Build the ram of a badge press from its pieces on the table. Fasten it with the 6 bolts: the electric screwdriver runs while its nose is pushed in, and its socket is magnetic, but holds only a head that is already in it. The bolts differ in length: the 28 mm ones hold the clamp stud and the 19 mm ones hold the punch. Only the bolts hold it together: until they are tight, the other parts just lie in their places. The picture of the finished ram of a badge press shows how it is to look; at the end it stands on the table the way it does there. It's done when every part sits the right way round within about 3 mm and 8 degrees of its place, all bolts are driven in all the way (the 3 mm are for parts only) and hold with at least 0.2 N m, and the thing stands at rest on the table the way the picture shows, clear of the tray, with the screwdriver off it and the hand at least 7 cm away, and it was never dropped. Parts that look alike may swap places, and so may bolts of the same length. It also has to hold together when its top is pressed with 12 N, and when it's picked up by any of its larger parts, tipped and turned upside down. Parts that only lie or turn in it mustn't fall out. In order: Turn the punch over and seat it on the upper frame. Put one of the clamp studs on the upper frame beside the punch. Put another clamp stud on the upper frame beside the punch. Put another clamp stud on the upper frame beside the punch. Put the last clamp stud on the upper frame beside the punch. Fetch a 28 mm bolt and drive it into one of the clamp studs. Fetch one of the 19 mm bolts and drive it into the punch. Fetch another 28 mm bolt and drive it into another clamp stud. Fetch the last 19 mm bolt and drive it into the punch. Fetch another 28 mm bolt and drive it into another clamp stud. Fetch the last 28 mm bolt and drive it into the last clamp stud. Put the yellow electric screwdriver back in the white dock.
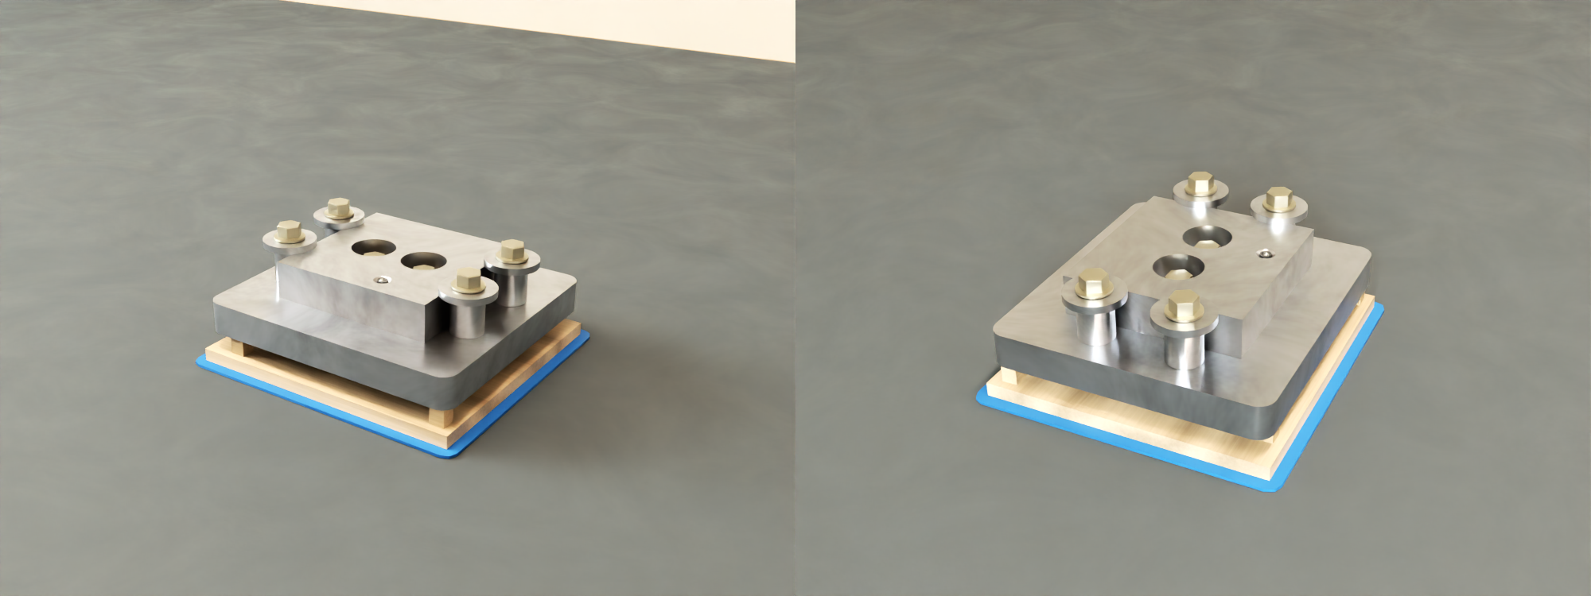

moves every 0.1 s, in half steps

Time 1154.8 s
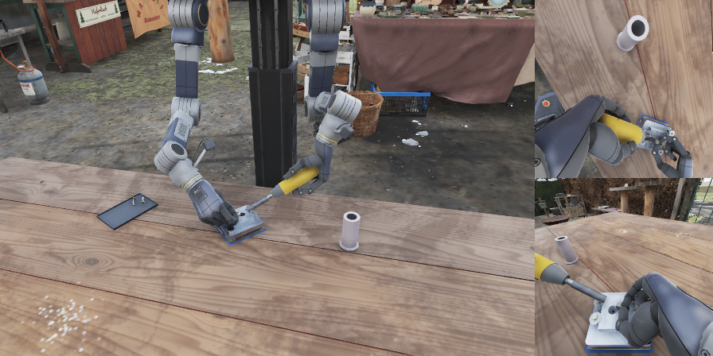C532 R474656448561578515525499403000t518540606i519554607m507545563r490543556l478542551e430617542 L512636458410540481457411515027t517475624i524432625m506433625r489457556l478458551e540619545

hold
Ri501494496
hold
hold
Lt502471490
Lm499513494
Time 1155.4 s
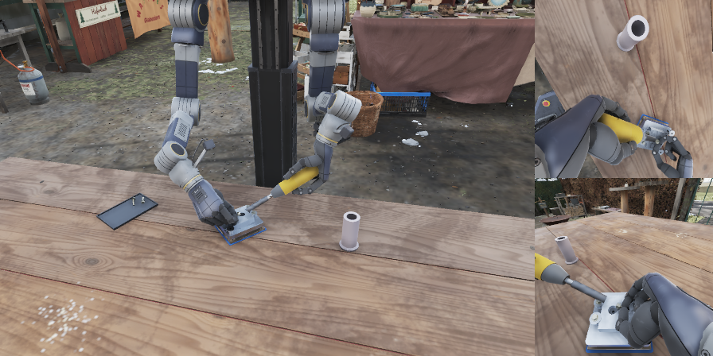C532 R474656448561578515525499403000t518540606i519554607m507545563r490543556l478542551e430617542 L512636458410540481457411515027t517475625i524432625m506433625r489457556l478458551e540619545

hold
hold
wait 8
Lt501471490
hold
hold
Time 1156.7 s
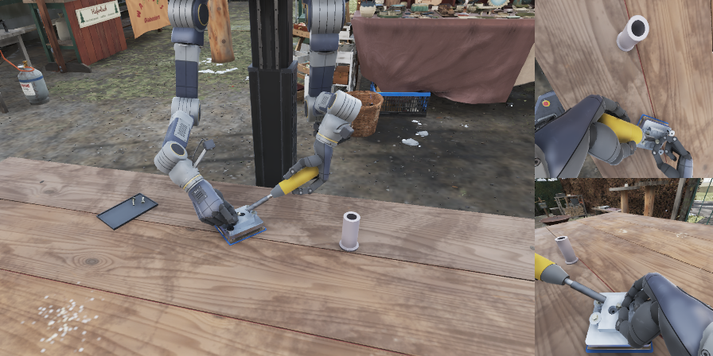C532 R474656448561578515525499403000t518540606i519554607m507545563r490543556l478542551e430617542 L512636458410540481457411515027t516475624i524432625m506433625r489457556l478458551e540619545

Lt502471490
hold
L498498502
L494498501
L490500501
L488500499
L486502500
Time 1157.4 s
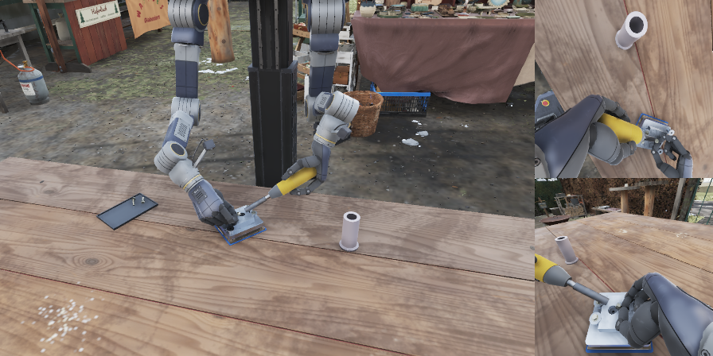C532 R474656448561578515525499403000t518540606i519554607m507545563r490543556l478542551e430617542 L511636458410540481457411515027t516475624i524432625m506433625r489457556l478458551e540619545

L486502500
L488502501500500502500
R498502502 L490500499
L490500499
L492502499
